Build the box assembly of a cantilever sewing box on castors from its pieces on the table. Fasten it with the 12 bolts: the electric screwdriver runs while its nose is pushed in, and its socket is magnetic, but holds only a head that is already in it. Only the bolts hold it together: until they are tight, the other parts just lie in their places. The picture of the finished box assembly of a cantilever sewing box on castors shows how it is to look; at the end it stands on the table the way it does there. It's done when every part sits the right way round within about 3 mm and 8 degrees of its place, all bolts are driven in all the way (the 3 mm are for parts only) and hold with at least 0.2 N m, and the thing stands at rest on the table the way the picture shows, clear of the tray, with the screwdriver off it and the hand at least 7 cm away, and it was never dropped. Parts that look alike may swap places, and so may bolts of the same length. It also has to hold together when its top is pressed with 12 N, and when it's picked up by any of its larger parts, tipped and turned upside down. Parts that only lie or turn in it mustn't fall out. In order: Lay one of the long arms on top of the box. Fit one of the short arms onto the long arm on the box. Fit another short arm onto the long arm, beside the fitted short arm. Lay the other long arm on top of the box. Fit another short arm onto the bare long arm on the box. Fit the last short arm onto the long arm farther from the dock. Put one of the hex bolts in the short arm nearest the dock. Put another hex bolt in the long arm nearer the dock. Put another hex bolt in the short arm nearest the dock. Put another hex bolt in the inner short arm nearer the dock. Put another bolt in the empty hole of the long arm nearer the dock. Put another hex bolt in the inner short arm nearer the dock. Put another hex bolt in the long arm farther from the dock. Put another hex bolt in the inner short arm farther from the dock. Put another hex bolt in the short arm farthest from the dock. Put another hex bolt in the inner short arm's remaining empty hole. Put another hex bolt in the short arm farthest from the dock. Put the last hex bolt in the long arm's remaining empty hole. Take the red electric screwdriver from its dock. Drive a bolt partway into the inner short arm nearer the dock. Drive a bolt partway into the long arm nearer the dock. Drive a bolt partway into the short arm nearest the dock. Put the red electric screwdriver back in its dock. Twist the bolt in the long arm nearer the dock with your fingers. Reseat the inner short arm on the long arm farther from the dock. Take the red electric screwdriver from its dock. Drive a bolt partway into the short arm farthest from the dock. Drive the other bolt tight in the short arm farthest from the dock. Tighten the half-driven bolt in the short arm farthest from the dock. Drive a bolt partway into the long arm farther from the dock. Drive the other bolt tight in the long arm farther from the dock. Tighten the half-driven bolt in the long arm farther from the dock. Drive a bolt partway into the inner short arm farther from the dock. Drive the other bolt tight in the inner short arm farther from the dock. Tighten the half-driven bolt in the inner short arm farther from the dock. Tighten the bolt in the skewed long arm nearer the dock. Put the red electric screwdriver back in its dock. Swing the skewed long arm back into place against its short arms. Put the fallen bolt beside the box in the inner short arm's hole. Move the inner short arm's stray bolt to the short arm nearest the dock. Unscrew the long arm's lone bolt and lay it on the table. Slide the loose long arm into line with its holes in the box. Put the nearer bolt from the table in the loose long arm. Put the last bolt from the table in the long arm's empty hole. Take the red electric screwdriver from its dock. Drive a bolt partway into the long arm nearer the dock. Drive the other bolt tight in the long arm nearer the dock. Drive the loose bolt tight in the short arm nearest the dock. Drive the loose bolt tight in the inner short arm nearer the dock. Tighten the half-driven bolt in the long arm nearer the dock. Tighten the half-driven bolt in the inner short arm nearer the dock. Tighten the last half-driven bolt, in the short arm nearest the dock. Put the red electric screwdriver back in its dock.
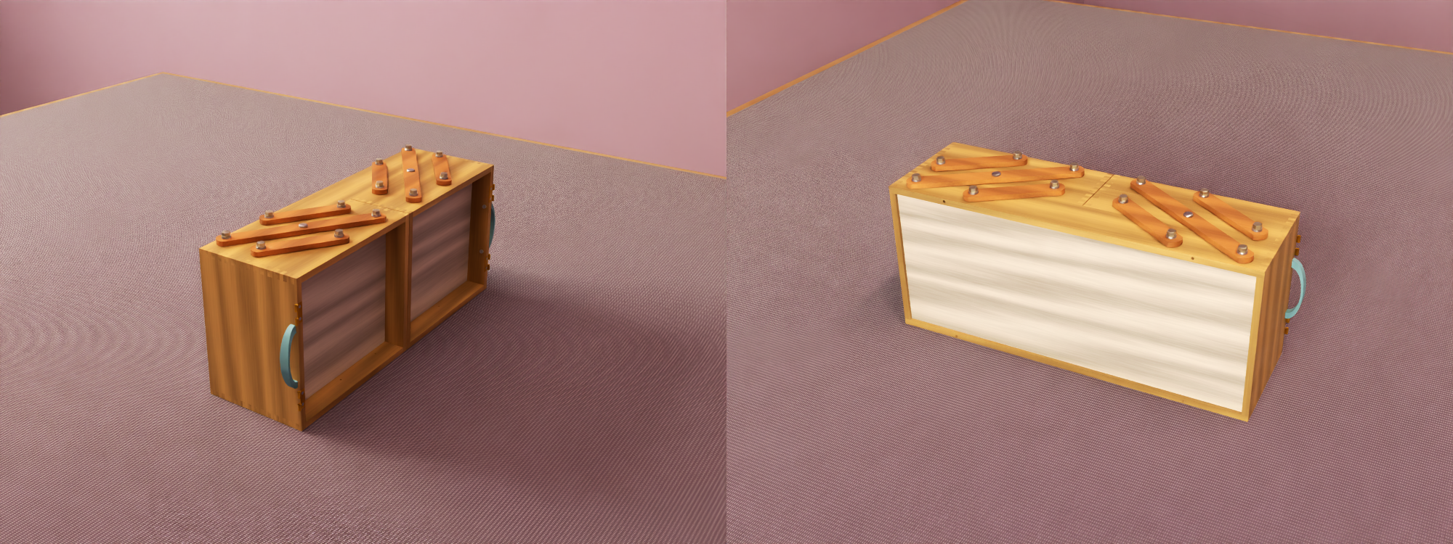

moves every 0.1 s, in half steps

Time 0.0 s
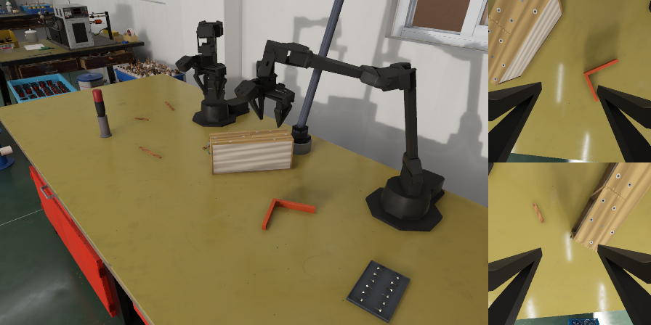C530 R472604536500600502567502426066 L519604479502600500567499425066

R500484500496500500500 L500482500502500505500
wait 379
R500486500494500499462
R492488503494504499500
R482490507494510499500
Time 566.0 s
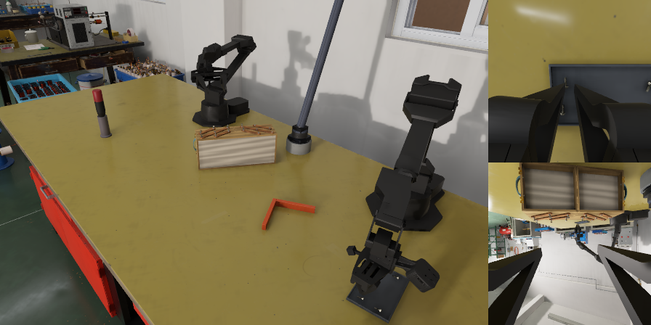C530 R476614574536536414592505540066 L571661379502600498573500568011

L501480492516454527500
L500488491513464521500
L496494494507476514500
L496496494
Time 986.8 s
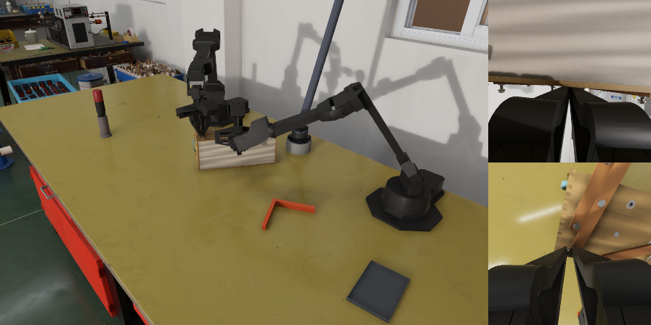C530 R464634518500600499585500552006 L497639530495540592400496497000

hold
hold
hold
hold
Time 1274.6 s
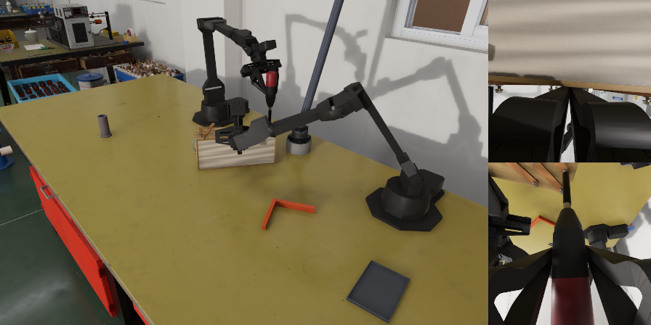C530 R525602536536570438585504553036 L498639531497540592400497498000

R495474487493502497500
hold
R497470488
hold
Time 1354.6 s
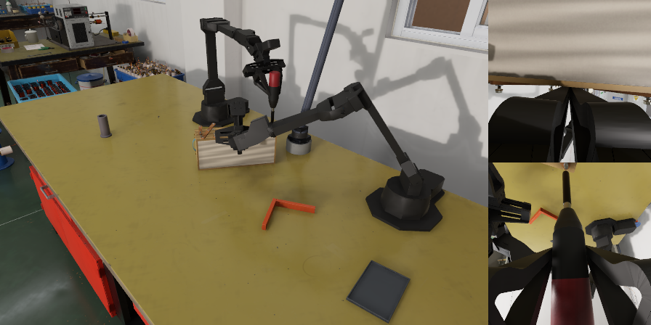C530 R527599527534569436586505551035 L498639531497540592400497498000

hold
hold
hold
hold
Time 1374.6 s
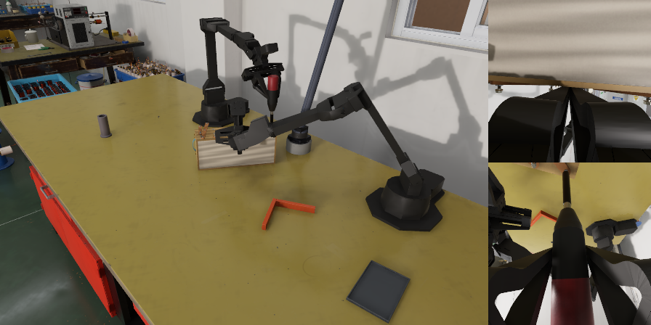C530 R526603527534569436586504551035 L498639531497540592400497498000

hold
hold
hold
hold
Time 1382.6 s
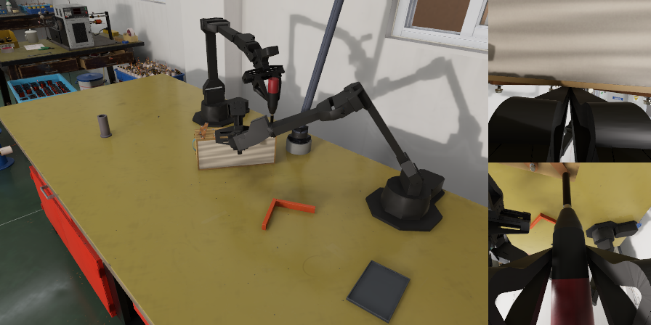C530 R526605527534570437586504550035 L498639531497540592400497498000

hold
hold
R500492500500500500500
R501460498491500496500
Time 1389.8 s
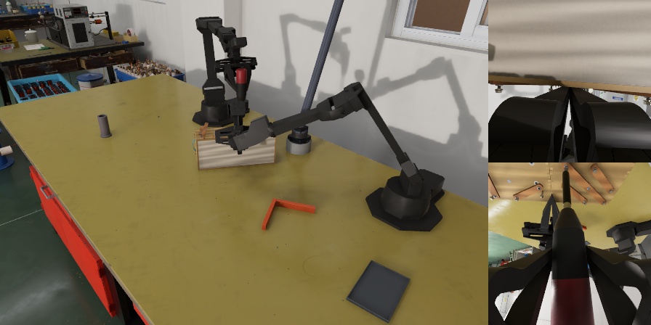C530 R499600538522570432593506536035 L498639531497540592400497498000

hold
hold
hold
hold
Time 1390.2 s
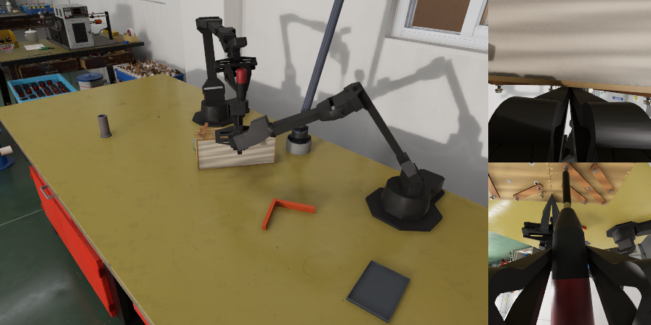C530 R499600538522570432593506536035 L498639531497540592400497498000

hold
hold
hold
hold
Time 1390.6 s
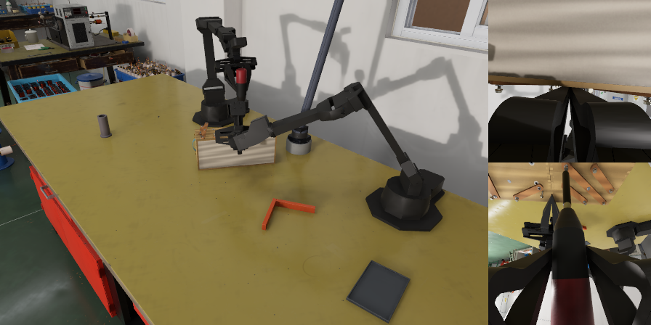C530 R499600538522570432593506536035 L498639531497540592400497498000

hold
hold
hold
hold
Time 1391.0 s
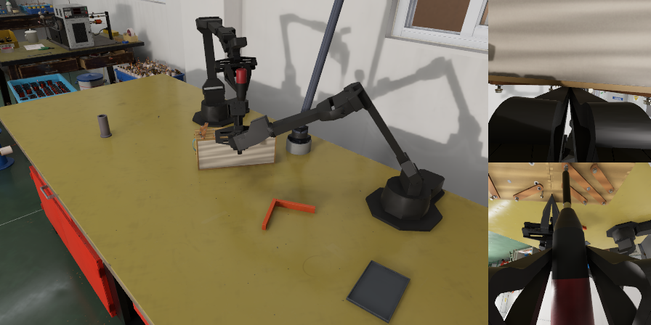C530 R499600538522570432593506536035 L498639531497540592400497498000

hold
hold
hold
hold
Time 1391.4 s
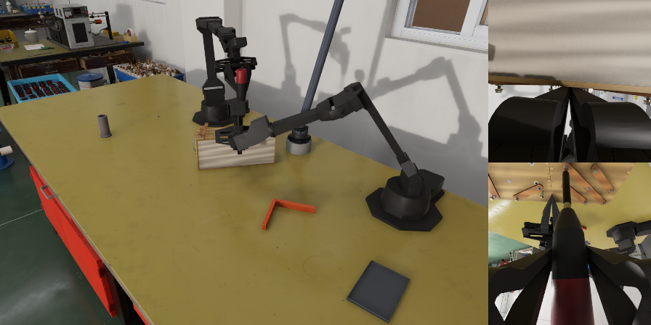C530 R499600538522570432593506536035 L498639531497540592400497498000

hold
hold
hold
hold
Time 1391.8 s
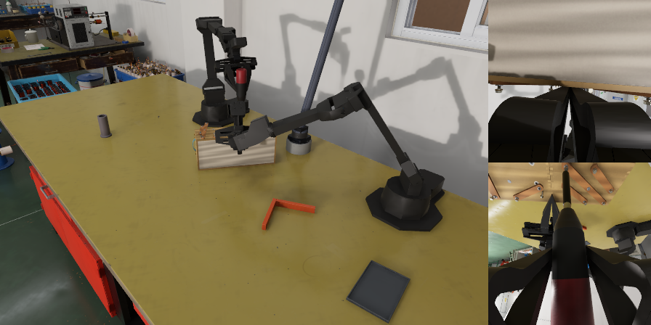C530 R499600538522570432593506536035 L498639531497540592400497498000

hold
hold
hold
hold
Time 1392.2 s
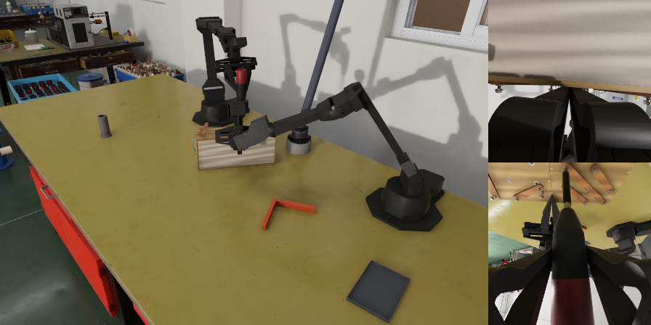C530 R499600538522570432593506536035 L498639531497540592400497498000

hold
hold
R497468501
R503470503491500496500
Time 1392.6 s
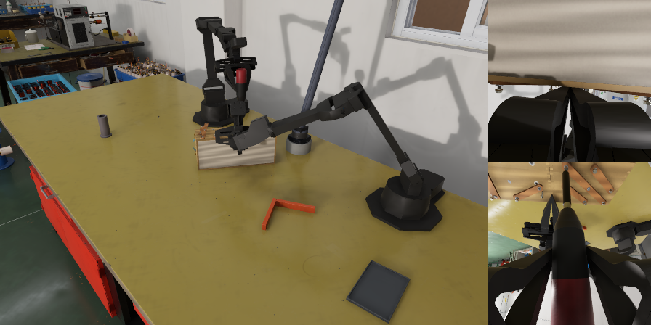C530 R499600538522570432593506535035 L498639531497540592400497498000

R505472504
R506474505
R506476505
R507478503490498498500
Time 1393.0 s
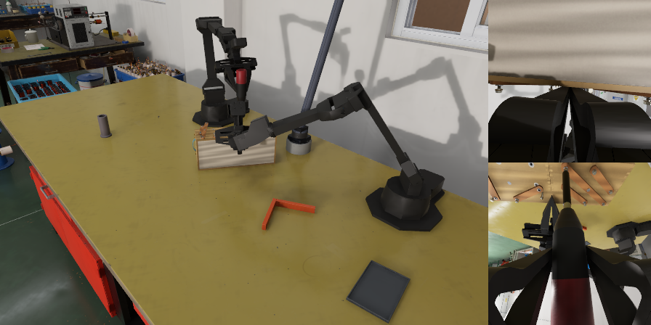C530 R499601539522570432593505535035 L498639531497540592400497498000

R505478502
R504478502
hold
R504474500
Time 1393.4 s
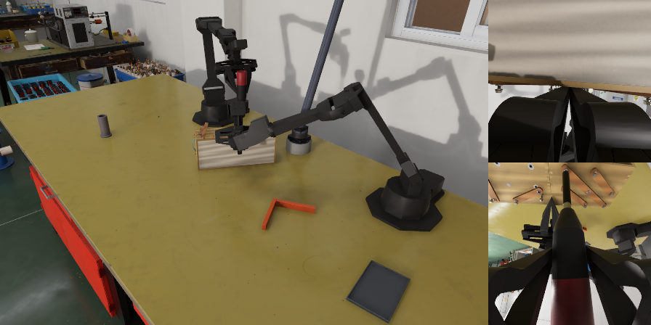C530 R499602539522570432593506536035 L498639531497540592400497498000

R504474500
hold
R504476500
hold
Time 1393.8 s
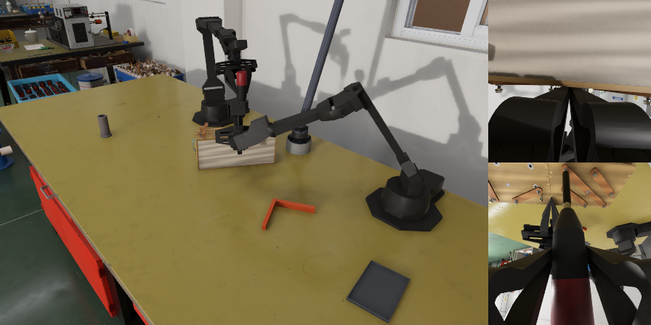C530 R499602539522569431593506536035 L498639531497540592400497498000

hold
hold
hold
hold
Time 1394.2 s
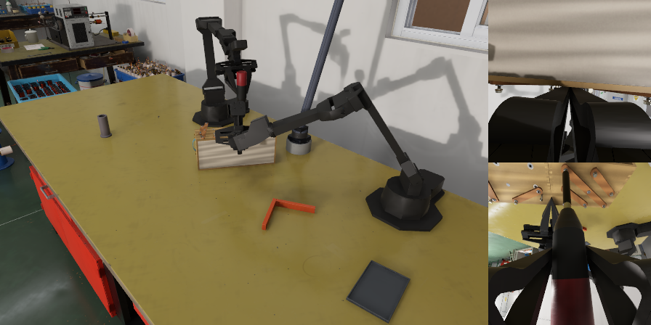C530 R499603539522569431593506536035 L498639531497540592400497498000

hold
hold
R504474502
R504478502
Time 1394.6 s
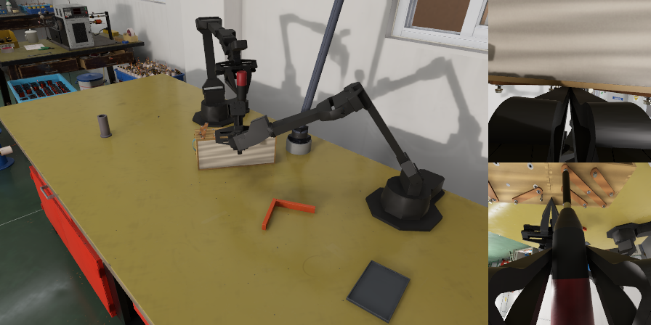C530 R499603539522569431593506536035 L498639531497540592400497498000

R503482503495498498500
hold
hold
R497482503496502498500
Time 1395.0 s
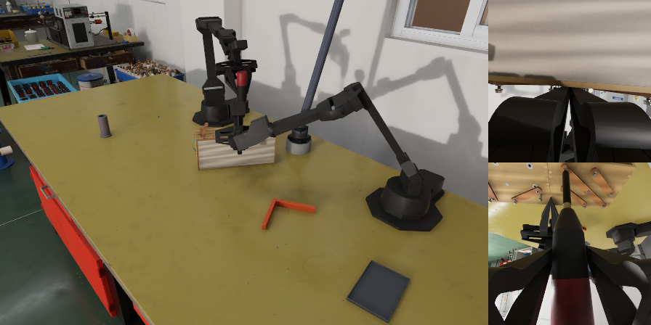C530 R499603539522569431593506536035 L498639531497540592400497498000

R493482501
R493480497495504498500
R495476491
R500476491495502498500
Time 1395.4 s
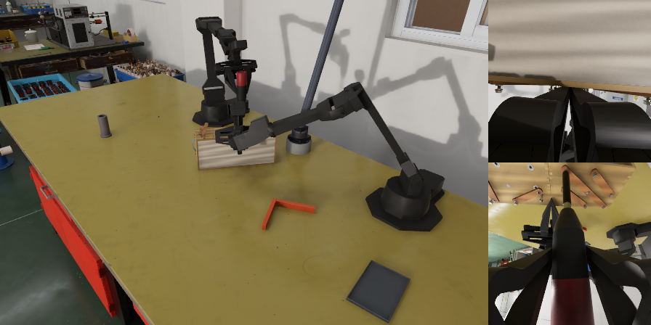C530 R499603539522569431593506536035 L498639531497540592400497498000

R504476491495500498500
R506476492
R508476492493498497500
R507478499
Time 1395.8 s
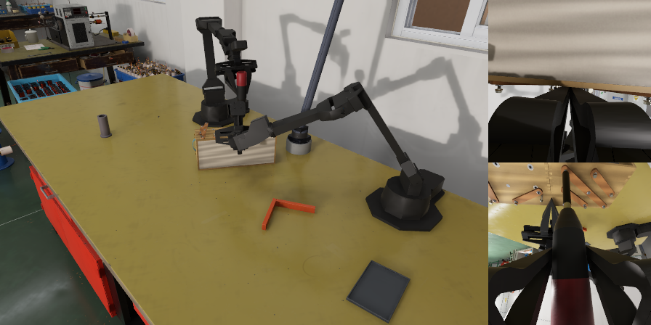C530 R499603539522570432593506535035 L498639531497540592400497498000

R505480502495498498500
R501482503495500498500
R497482501
R498480499
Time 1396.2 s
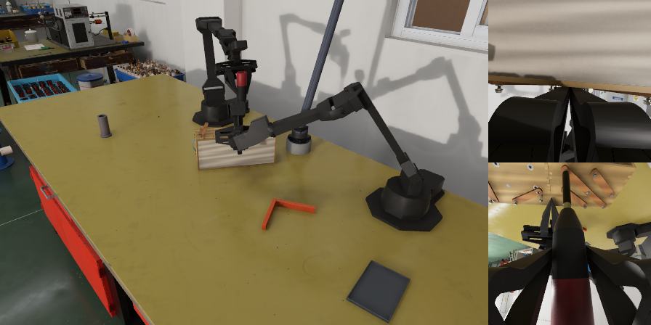C530 R499603539522570432593506536035 L498639531497540592400497498000

R498478495
R501478494
R503476493493500497500
R505478498
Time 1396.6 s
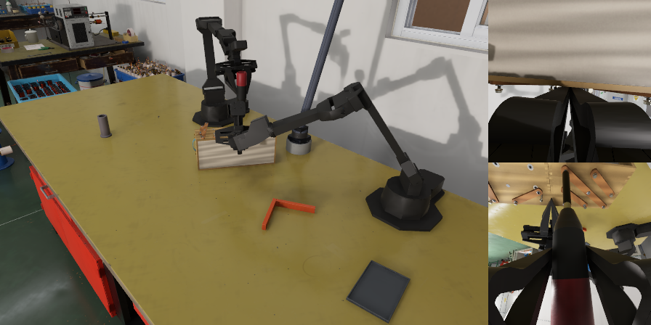C530 R499603539522570432593506536035 L498639531497540592400497498000

R504480502
R505480502
hold
R505478502495498498500
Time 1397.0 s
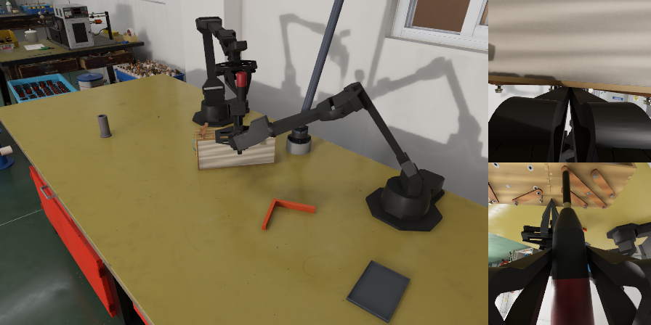C530 R499603539522570432593506536035 L498639531497540592400497498000

hold
hold
R504478502495500498500
hold
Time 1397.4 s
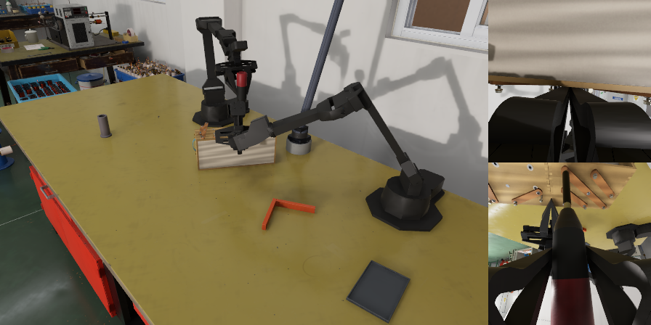C530 R499603539522570432593506536035 L498639531497540592400497498000

hold
hold
hold
hold
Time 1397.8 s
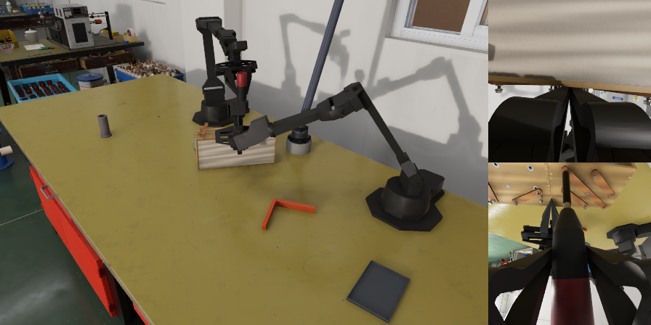C530 R499603539522570432593506536035 L498639531497540592400497498000

hold
R504480502
R501484498496500498500
R502490496
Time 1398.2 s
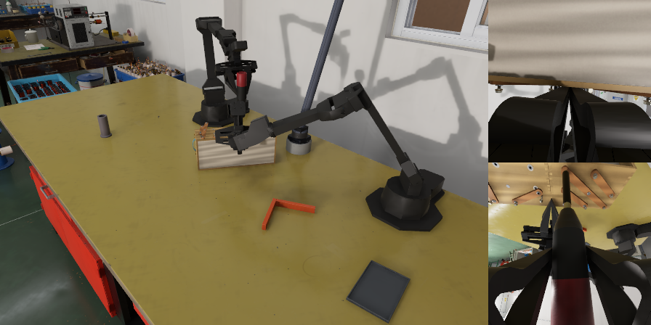C530 R499603539522570432593506536035 L498639531497540592400497498000

R500494496498500499500
R500500496500500500500
R500508496504500502500
R500514496506500501500
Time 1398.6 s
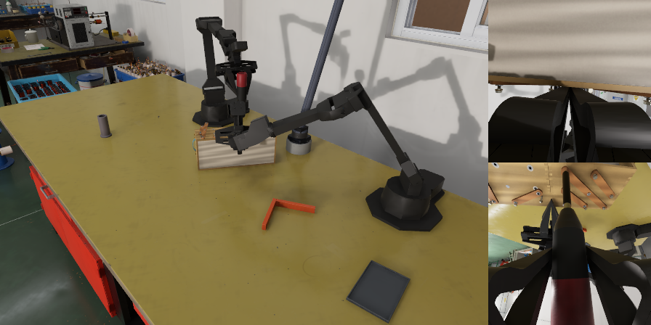C530 R499604539522570432593506536035 L498639531497540592400497498000

hold
hold
R500510500
hold
